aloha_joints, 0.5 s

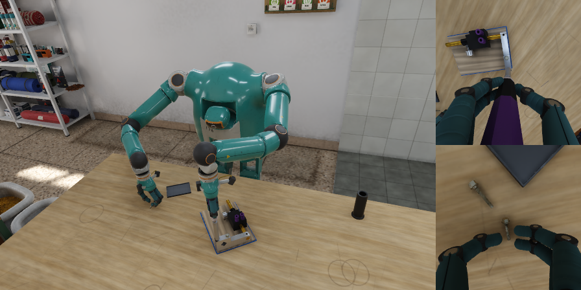R joints 51 48 -48 94 63 -88 -34, 465 -217 17, 1 4 -100, 15 99 4, 17, tips 0 -18 129, 12 16 131, -12 16 131. L joints 81 32 -41 60 65 -107 -114, 591 161 203, -1 1 -100, 87 50 -1, 16, tips 0 16 145, 12 -15 146, -12 -19 146. Torso joints 478. Base. Camera 1220 502 906, -77 -37 -53, -38 92 -9
[1.421, 0.560, -0.721, 1.042, 1.127, -1.862, -1.996, 0.13, 0.000, 0.016, 0.145, 0.012, -0.015, 0.146, -0.012, -0.019, 0.146, 0.895, 0.832, -0.834, 1.640, 1.097, -1.539, -0.593, 0.14, 0.000, -0.018, 0.129, 0.012, 0.016, 0.131, -0.012, 0.016, 0.131, 0.478, 0.000, 0.000, 0.000]

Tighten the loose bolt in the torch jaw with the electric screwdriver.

[1.417, 0.556, -0.724, 1.032, 1.126, -1.856, -2.003, 0.01, 0.000, -0.013, 0.129, 0.012, 0.009, 0.135, -0.012, 0.007, 0.134, 0.897, 0.832, -0.833, 1.640, 1.097, -1.540, -0.593, 0.13, 0.000, -0.017, 0.129, 0.012, 0.016, 0.131, -0.012, 0.016, 0.131, 0.477, 0.000, 0.000, 0.000]
